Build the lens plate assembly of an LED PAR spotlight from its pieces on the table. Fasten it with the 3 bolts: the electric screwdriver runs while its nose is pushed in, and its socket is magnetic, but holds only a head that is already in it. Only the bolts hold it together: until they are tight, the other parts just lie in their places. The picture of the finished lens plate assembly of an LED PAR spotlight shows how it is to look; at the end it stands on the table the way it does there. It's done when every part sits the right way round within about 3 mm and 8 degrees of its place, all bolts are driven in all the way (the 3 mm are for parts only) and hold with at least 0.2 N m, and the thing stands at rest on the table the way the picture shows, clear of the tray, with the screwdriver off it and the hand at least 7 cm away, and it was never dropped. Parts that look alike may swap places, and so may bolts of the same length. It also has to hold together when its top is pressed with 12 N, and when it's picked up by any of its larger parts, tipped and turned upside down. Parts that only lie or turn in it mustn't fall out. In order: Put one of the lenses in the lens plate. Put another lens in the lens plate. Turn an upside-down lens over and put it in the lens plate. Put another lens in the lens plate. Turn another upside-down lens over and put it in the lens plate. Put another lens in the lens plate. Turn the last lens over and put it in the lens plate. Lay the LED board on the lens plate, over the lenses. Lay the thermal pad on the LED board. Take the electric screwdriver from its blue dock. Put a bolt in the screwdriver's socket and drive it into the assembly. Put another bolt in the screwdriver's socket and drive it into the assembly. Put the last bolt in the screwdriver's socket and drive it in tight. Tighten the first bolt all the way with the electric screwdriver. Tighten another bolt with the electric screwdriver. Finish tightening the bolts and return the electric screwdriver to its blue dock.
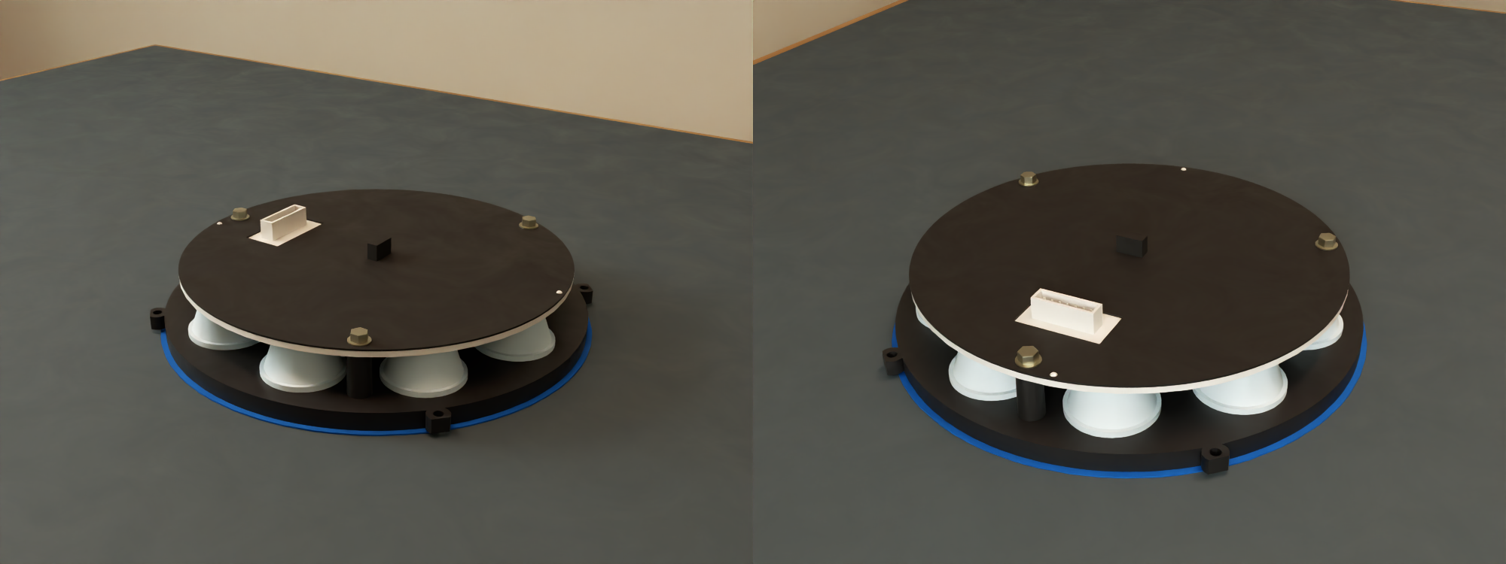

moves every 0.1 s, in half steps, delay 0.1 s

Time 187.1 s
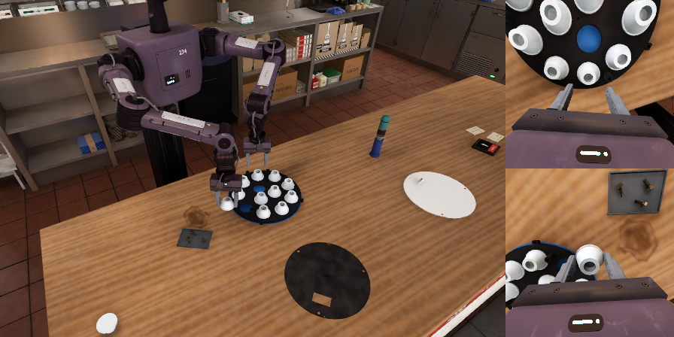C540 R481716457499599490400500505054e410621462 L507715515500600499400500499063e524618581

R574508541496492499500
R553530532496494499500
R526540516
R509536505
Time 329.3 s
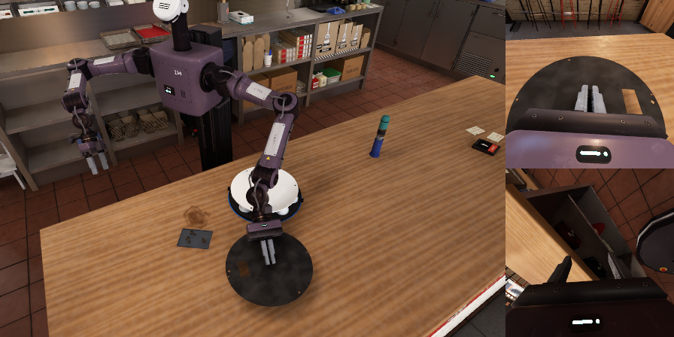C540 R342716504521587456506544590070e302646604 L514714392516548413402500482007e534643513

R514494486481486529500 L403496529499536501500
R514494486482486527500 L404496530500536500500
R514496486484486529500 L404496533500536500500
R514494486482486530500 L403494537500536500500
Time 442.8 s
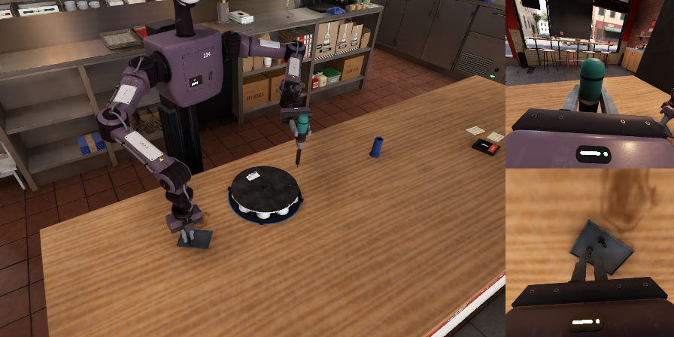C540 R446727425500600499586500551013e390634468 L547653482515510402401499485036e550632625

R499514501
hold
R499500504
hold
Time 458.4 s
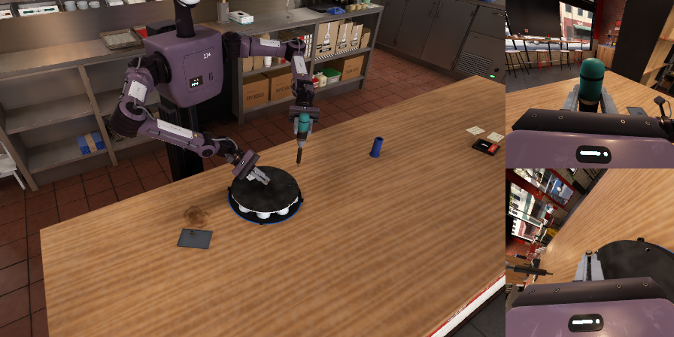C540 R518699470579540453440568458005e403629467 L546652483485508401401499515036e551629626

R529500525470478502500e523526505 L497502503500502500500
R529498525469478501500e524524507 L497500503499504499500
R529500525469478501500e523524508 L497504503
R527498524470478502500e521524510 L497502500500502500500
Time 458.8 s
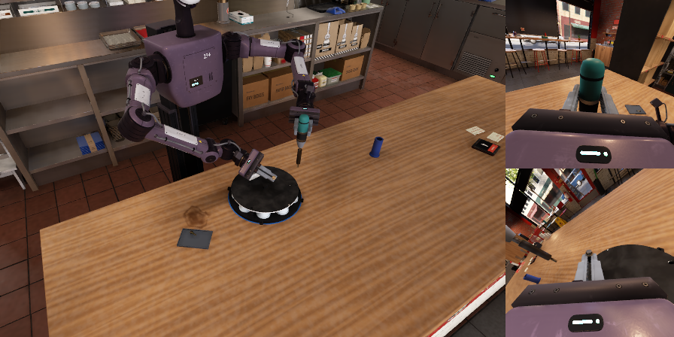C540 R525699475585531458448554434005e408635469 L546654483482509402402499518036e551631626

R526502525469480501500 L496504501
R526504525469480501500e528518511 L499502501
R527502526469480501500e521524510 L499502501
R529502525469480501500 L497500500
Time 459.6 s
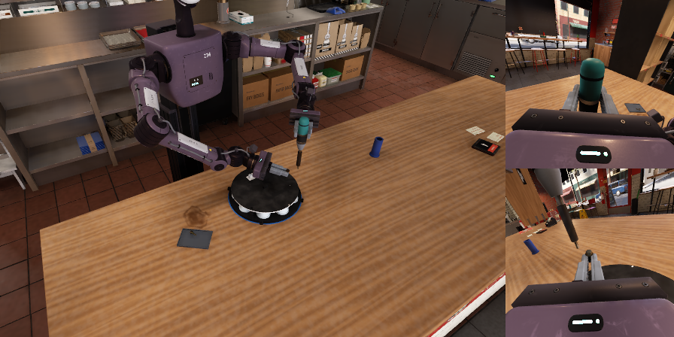C540 R538701485595517476473514405005e418643473 L546656483481509402402499518036e550631626

R540510511482490502500 L499500501
R534510502492496500500
R520506500 L496498501
L493498502499502501500
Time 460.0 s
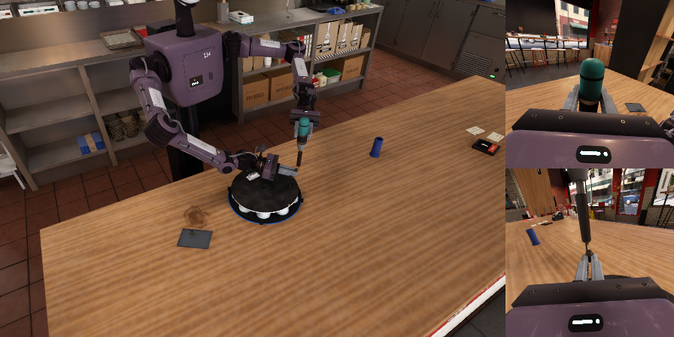C540 R547703487597515481481500402005e425645476 L547656483482509402402499518036e550631626

hold
R496496499 L497496500
hold
hold
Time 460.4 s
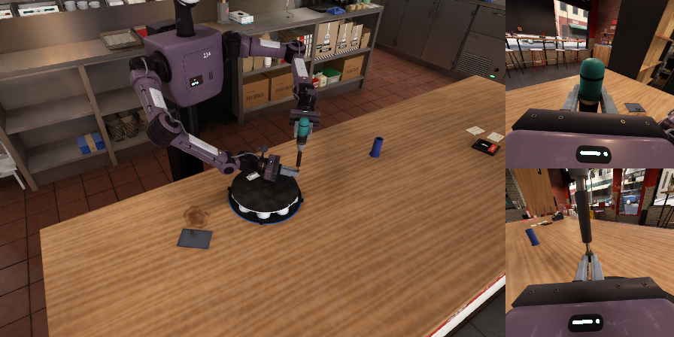C540 R548703487597515481481500402005e426645477 L546656483481509402402499519036e550632626

hold
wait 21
R497490500
R497480500
R499474501
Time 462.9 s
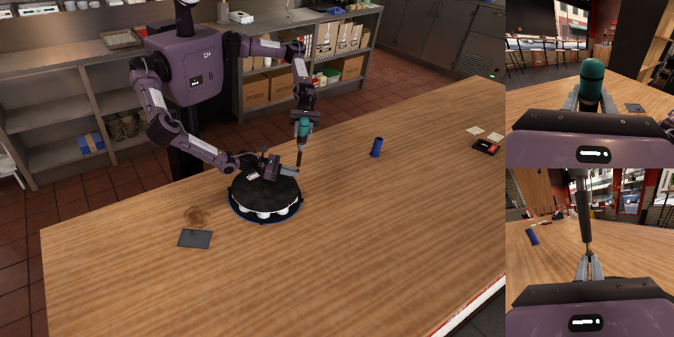C540 R548703487597515481481500402005e425645476 L546656483481508402402499519036e550632626

R499476501
R499480501
R500482500
R499484501
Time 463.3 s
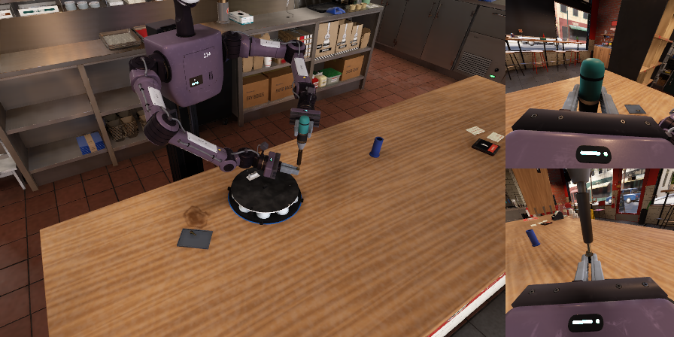C540 R548700487597516481481500402005e425643475 L546655483481507402402499519036e550631626

R497484500
R497484500
hold
hold
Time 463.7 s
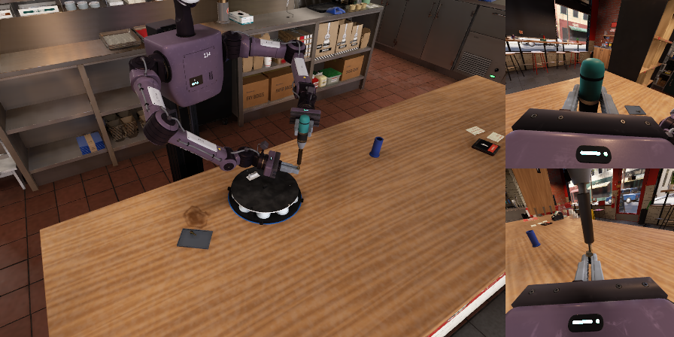C540 R548699487597515481481501402005e424642475 L546654483481507402402499519036e550631626

hold
R497496497499500499500
R496496496
R494498492
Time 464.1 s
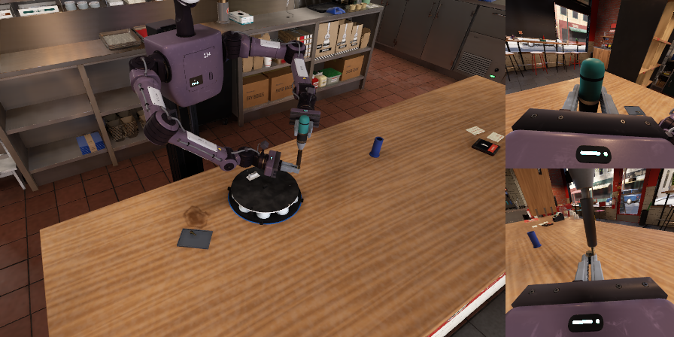C540 R548699487597515482482500402004e424642475 L546654483481506402402499519036e550632625

R494498489
R496494490
R494490497
hold
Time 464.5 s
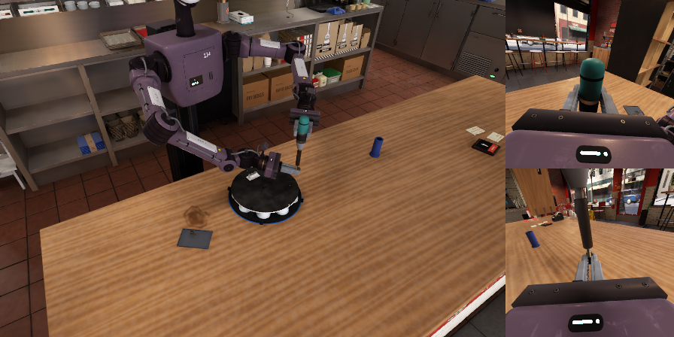C540 R548699485597516481481500402004e424642475 L546655483480507402402497519036e550632625

hold
hold
R497492506500498500500
R497494506501498504500
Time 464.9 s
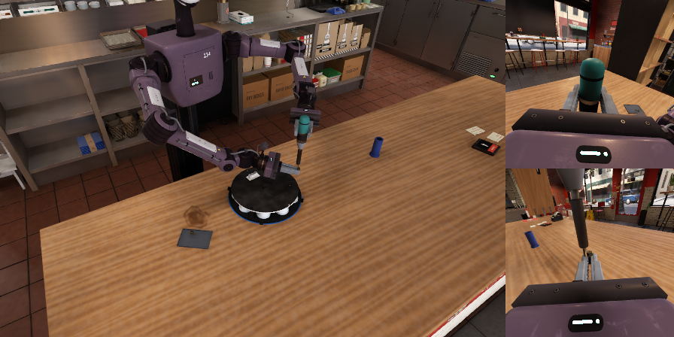C540 R548699485597516481481500402004e424642475 L546655483481508402402498519036e550631626

R496494504502500507500
R494494506501500504500
R496496504501498504500
R497496503
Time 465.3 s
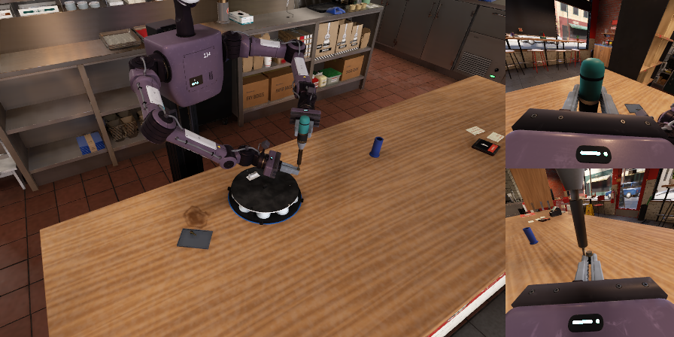C540 R548699485596522481481500402004e423640474 L547655483481509402402500519036e550631626

R497496503500500500500
hold
hold
hold
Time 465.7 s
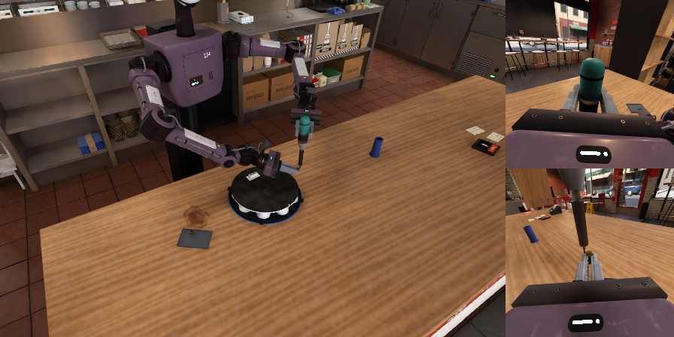C540 R547699486596523482481500402004e423639473 L547655483482508402402501518036e550631626

hold
hold
hold
hold
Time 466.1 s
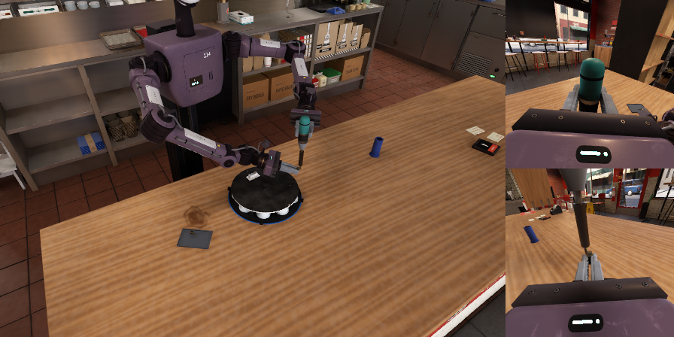C540 R548698486596522482481500402004e423639473 L547656483482509402402501518036e550631626

hold
hold
hold
hold
hold
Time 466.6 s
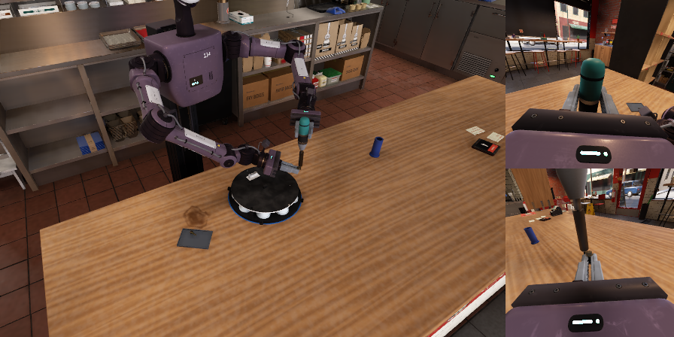C540 R548698486596522482481500402004e423639473 L547656483482509402402501519036e550631626

hold
hold
hold
hold
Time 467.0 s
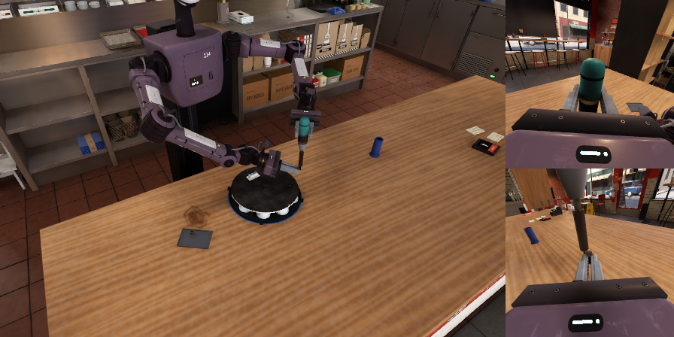C540 R548698486596522482481500402005e423639473 L547656483482509402402501519036e550631626

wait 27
R497508500
R497518500
R489528500
R468528505
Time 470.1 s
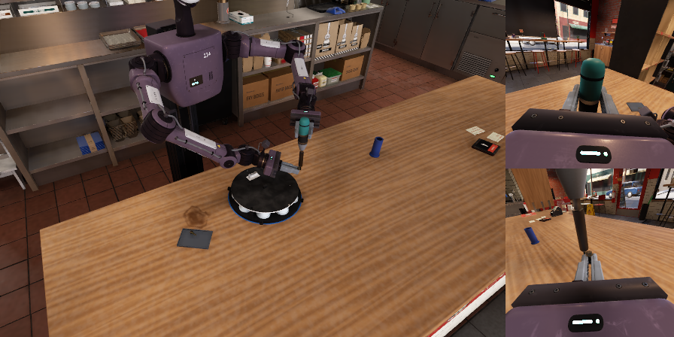C540 R548699486596521482481500402005e423640474 L547657483482509402402501518036e550631626

R442524502502500507500
R419518489505500515500e436488477
R409514471506502523500
R413514458508502530500
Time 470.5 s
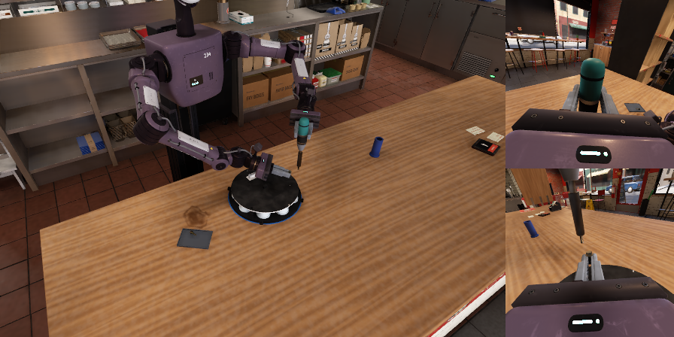C540 R537704485595527482481501402005e415640471 L546656483481509402402499519036e550631626

R417518451509502534500
R417520448509504537500
R414520448511504538500
R414518448511504538500
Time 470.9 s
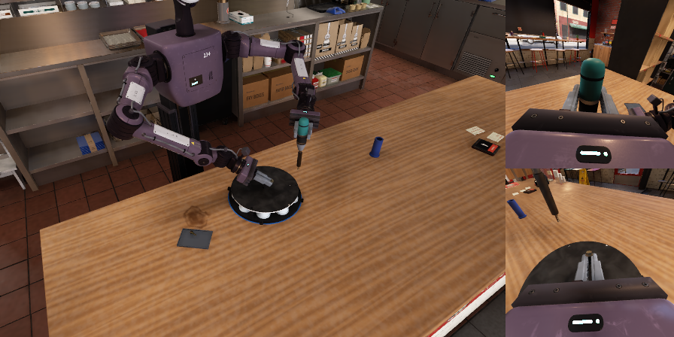C540 R519707475585549482478502402005e398630467 L546656483481509402402499519036e550632625

R413516446509502537500
R414516445509502537500
R414516445509504537500e479468502
R414516445509504537500
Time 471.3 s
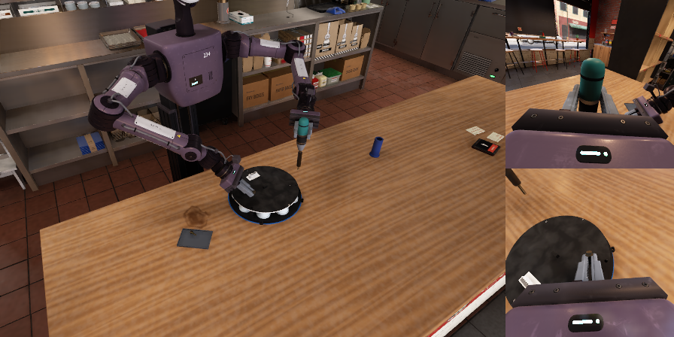C540 R500710463569571485476503403005e386623467 L546656483481509402402499519036e550632625

R413516444509504537500e489488503
R411514445511504538500
R408510445511504538500
R410508447509504537500
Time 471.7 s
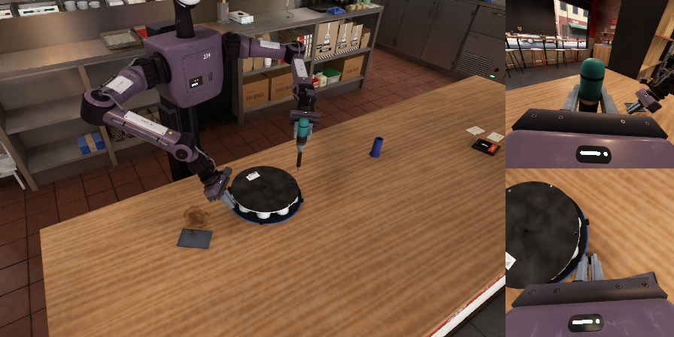C540 R482714451548587489472503404005e382619468 L546657483481509402402499519036e550633626

R410512449508504538500
R411510448508504538500
R413510449509504537500
R416510449509504537500e545502494
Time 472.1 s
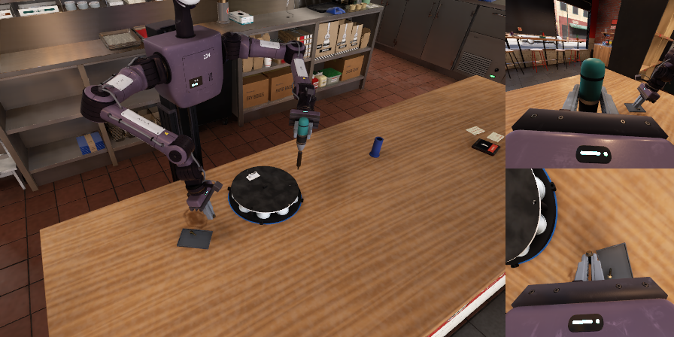C540 R463716439522597495469502405005e384616468 L546656483481509402402499519036e550632626

R426516456508502530500
R451534475506502520500
R474546489502502513500
R490544496499500504500
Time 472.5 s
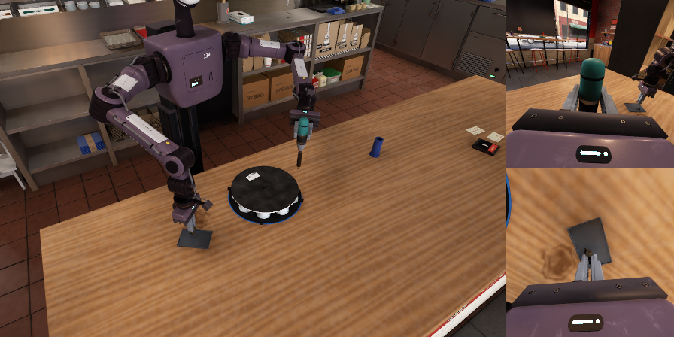C540 R448720430502600501467502406005e391617467 L546656483481509402402499519036e550632626

R496534501
R499524504
R500516503
hold
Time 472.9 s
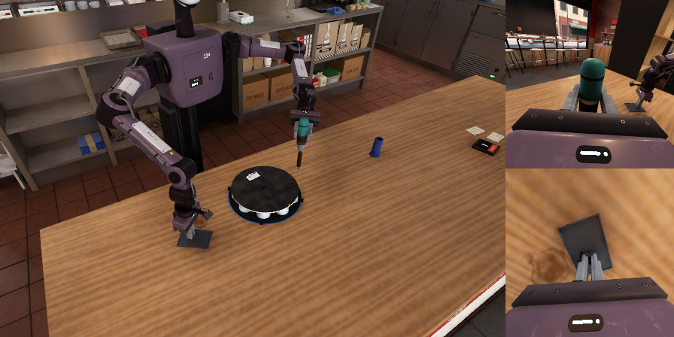C540 R447729429500600501467501406005e394621467 L546656483481509402402499519036e550632626

hold
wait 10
R497498503500500500514
R497498503500500500511
hold
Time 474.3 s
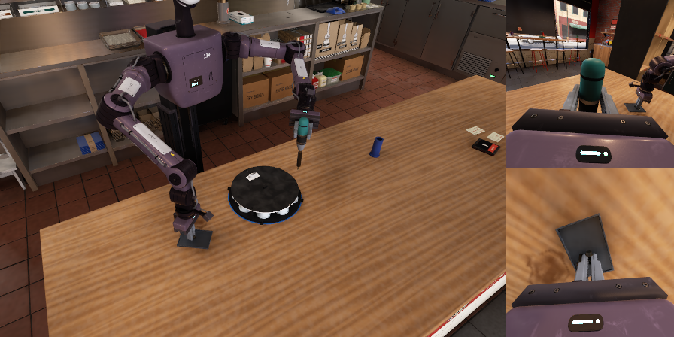C540 R447730429500600501467501406005e394621467 L546656483481509402402499519036e550632626

hold
R500498503
hold
R500496503 L497496503500498500500
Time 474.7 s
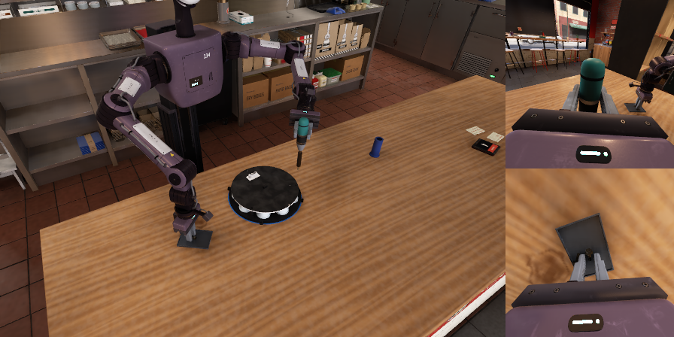C540 R447730429500600501467501406016e394621467 L546656483481509402402499519036e550632626

R499484501 L500496503500494500500
R499468501 L500494503500488500500
R499452504 L501494501500480500500
R499442504500500500497 L501494501500474500500
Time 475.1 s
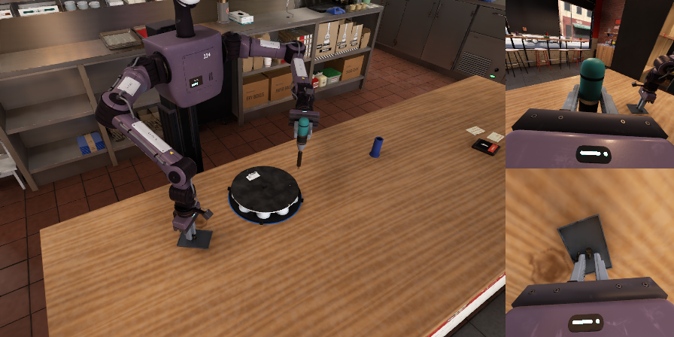C540 R447727429500600501467501406016e393620467 L546656483486509401401499514036e550632626

R500448503500500500507 L504494501499468499500
R500464503 L504494501499464499500
R500482503 L504492501500464500500e500504480
L504492501499466501500
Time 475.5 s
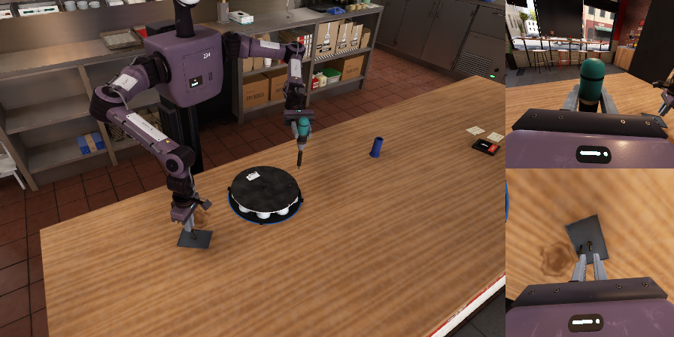C540 R447716429500600501467501406013e390616467 L547656483509509401400500490036e550634626

L504494504500466500500
L501494504500464500500
L504490504499464499500
L503492506500466500500
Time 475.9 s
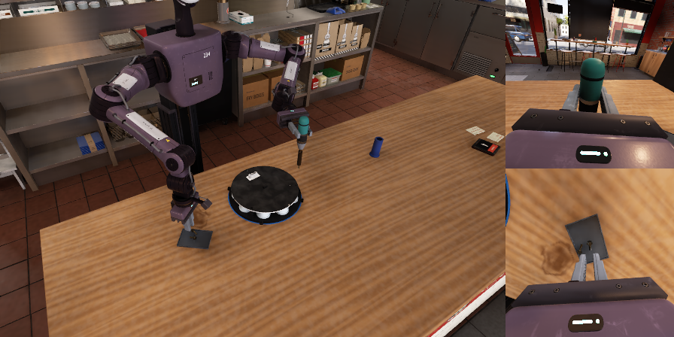C540 R447716429500600501467501406013e391615467 L549655483536510407407500464036e550635621

L504494507500468500500
L503494506499470499500
L501494504499478499500
L499494504499486501500
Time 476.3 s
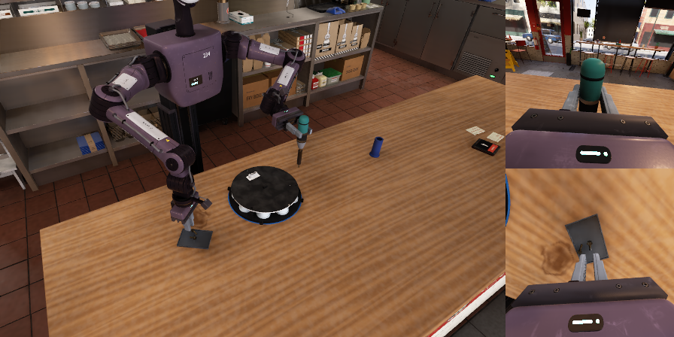C540 R447716429500600501467501406013e391615467 L550654483558510419418500442036e549637611

hold
hold
hold
hold
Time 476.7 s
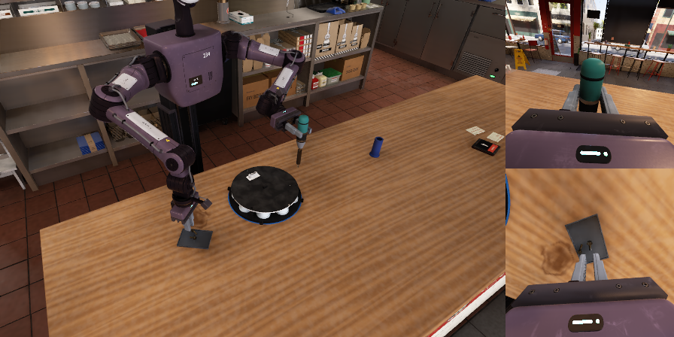C540 R447716429500600501467501406013e391615467 L550654484562510423422499437036e548637608

hold
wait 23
R499504504
R497520503
R497536503
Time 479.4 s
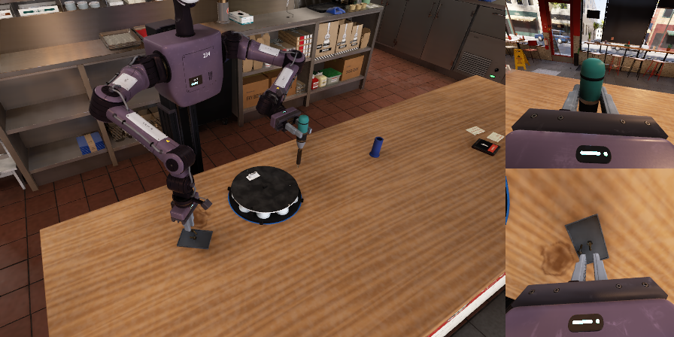C540 R447717429500600501467501406013e391615467 L550654484562510422422499437036e548637608

R497548503500498500500 L500498503
R497548503
R497538503
R499524504
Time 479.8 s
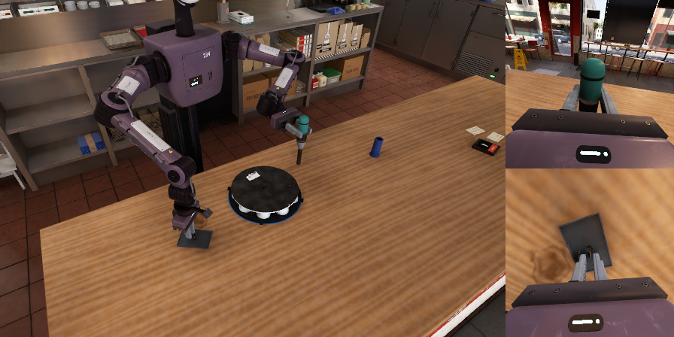C540 R447728429500600501467501405013e393620467 L550654483562510422422499437036e548637608

R499514504
R500506503
R500502503e508512500
hold
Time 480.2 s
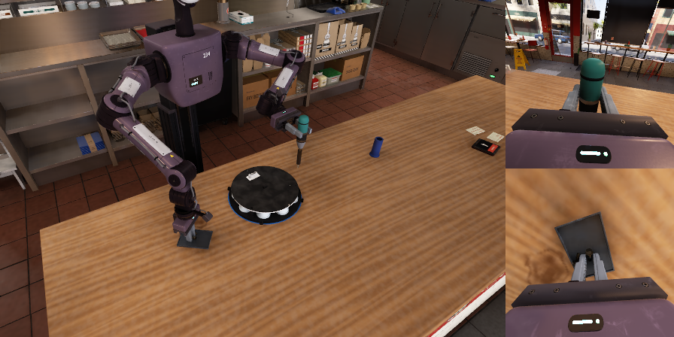C540 R447731429500600501468501405013e394622467 L550654484562510422422499437036e548637608

hold
R499498504500500500487
hold
hold
hold
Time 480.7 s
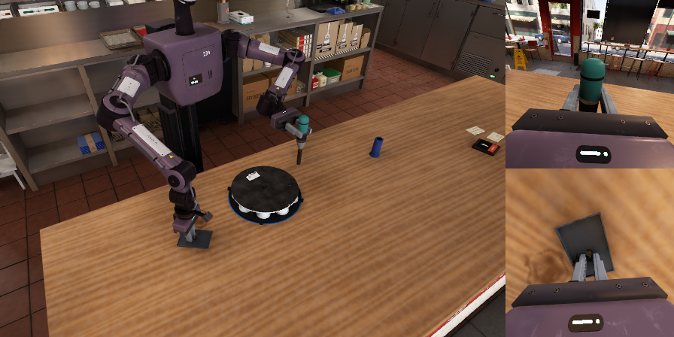C540 R447731429500600501467501405013e394623467 L550654483562510422422499437036e548636608

hold
hold
hold
hold
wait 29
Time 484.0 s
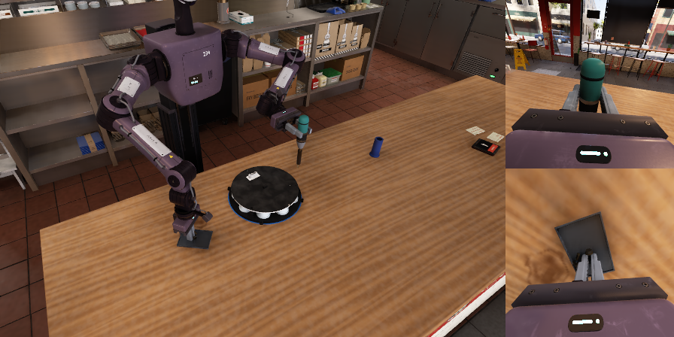C540 R447731429500600501467501405005e394623467 L550654484562510422422499437036e548636608

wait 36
R499488501
R500472503 L500496503
R514456511499498496500 L500496503499504499500
R539444523498494484500 L499496504499506499500
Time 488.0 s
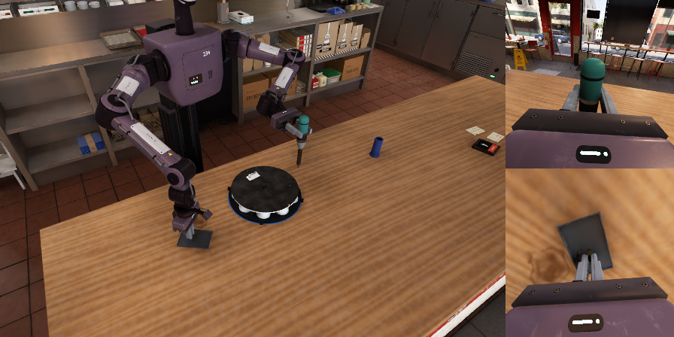C540 R447727430500600501468501405005e393622467 L550654483562510422422499438036e548636608

R559444537498492476500 L497496506500508500500
R574456547498492468500 L496494504500508500500
R583466552498490465500 L497496503500510500500
R586470552496490463500 L497498500500512500500
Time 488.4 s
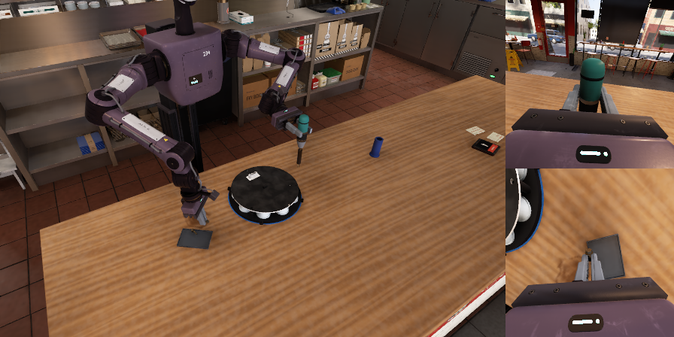C540 R461717438520598500474505404005e386619467 L549653483557510419418500442036e549636611

R584472551496490463500 L500496500499514499500
R583472552498490462500 L499494501499516499500
R584472554498490462500e497510500 L497496503500516500500
R583474552496490463500 L497496503500516500500
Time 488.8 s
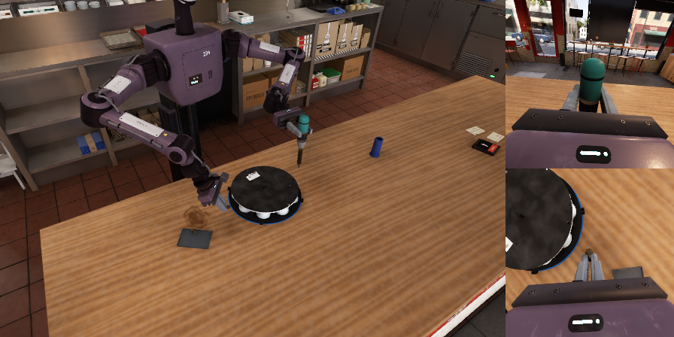C540 R480711449546589500483509402005e381621468 L549653483548509413412500452036e549636615

R584478551496490463500 L497496503500514500500
R583482552498490462500 L497498503500514500500
R583480552498490462500 L497494500499516499500
R580482552496490463500 L497494503499516499500
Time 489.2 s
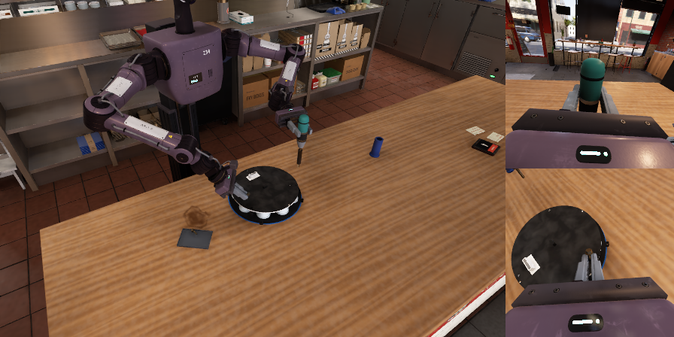C540 R499707459569573503494510401005e382625468 L549653483537510408407500462036e550634620

R582484554496490463500e538530498 L497494503500516500500
R580486552496490463500 L497496503500516500500
R579488551496490463500 L497496503500514500500
R579492551498490462500 L496500504500512500500
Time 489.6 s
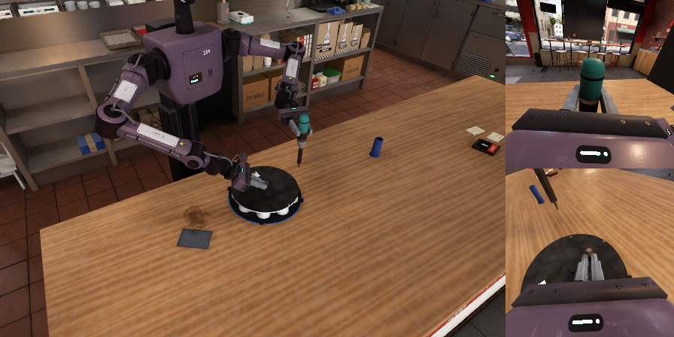C540 R517703471585552507504508400005e388631468 L548653483526510404403500474036e550632623

R577494552498490462500 L497502503500512500500
R577494552495490462500 L496508501500512500500
R577498549495490465500e575558523 L497510503499508499500
R573502545497492472500 L497512503499504499500
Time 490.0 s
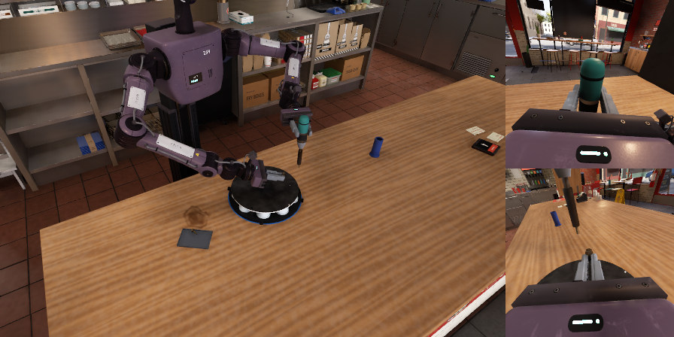C540 R535702481595527514513503401005e400643470 L548654483517510402402500483036e550632625

R561506534498496482500 L497512503
R544506520500498492500 L497506503
R524506509500500497500 L496504501
R509502503
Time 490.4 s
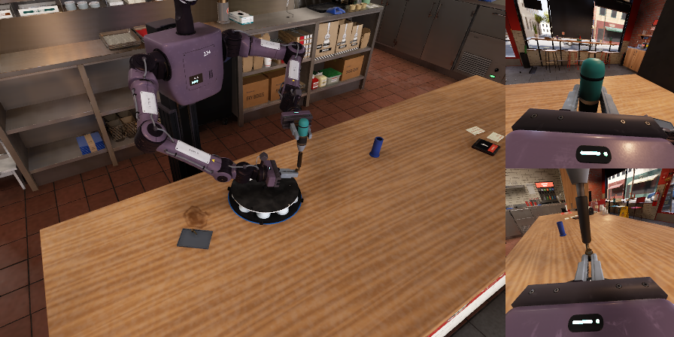C540 R547703487597515517517501401005e414652476 L548657483516509402401501483036e550634625

hold
L493494499499502504500
hold
hold
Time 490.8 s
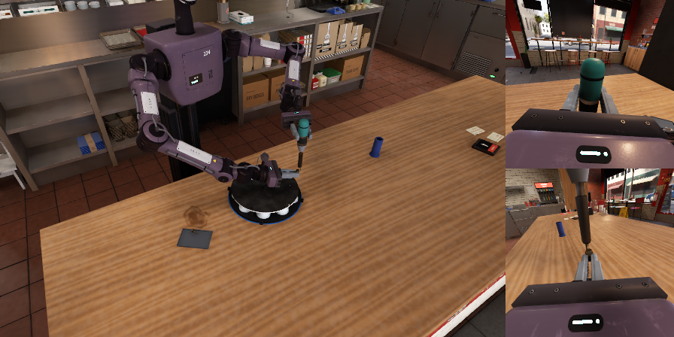C540 R548704487597515516516501401005e415652476 L548658483516510402401501484036e550634625

L493496502
hold
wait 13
R504492504
R509484505
